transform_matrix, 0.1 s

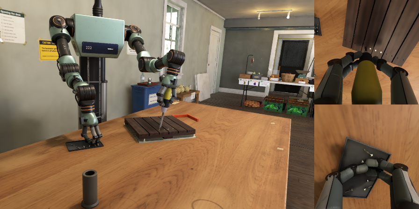R 615 -167 762, 15 6 -99, 89 43 16, 0, tips 0 -6 128, 12 6 130, -12 4 130. L 643 193 938, 0 -19 -98, -13 97 -18, 23, tips 0 21 145, 12 -18 146, -12 -21 146. Base. Camera 1579 -377 1168, -85 48 -21, 48 88 5
right matrix: -0.437 0.887 0.150 0.615 0.899 0.432 0.064 -0.167 -0.008 0.163 -0.987 0.762; gripper: 0.000; thumb: 0.000 -0.006 0.128; index: 0.012 0.006 0.130; middle: -0.012 0.004 0.130
left matrix: -0.992 -0.126 -0.005 0.643 -0.123 0.975 -0.186 0.193 0.028 -0.184 -0.983 0.938; gripper: 0.023; thumb: 0.000 0.021 0.145; index: 0.012 -0.018 0.146; middle: -0.012 -0.021 0.146
base: 0.000 0.000 0.000

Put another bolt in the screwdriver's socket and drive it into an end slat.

right matrix: -0.438 0.887 0.148 0.614 0.899 0.433 0.065 -0.167 -0.006 0.162 -0.987 0.760; thumb: 0.000 0.004 0.121; index: 0.012 -0.004 0.124; middle: -0.012 -0.003 0.125
left matrix: -0.992 -0.128 -0.022 0.646 -0.125 0.986 -0.109 0.180 0.035 -0.106 -0.994 0.940; gripper: 0.008; thumb: 0.000 0.000 0.137; index: 0.012 -0.003 0.141; middle: -0.012 -0.004 0.140
